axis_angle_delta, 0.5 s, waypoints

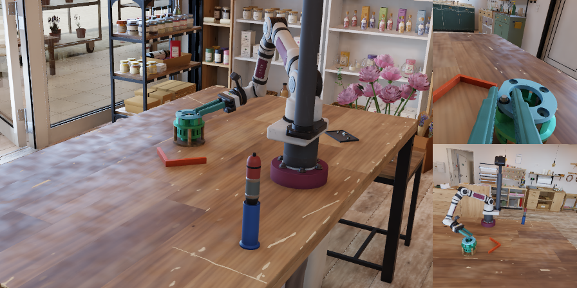R 410 -97 117, 46 86 -22, 89 -46 3, 19. Camera -580 1514 665, 47 -82 -33, -86 -51 3

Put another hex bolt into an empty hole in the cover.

position: 0.0 -0.1 2.1; rotation: 0.00 0.80 -0.60 0.9
